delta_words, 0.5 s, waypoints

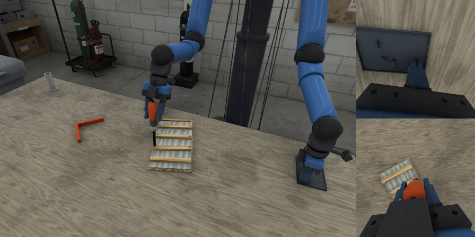R -90 488 701, -17 93 -33, -92 -3 38, 39. L 459 650 551, 1 100 0, -45 0 -89, 2. Base. Camera 665, 0 58 82, 100 -1 0

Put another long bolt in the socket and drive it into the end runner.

R down 10 tipaway 0 close 37 L left 1 down 2 near 1 tipaway 0 close 1 B500500500
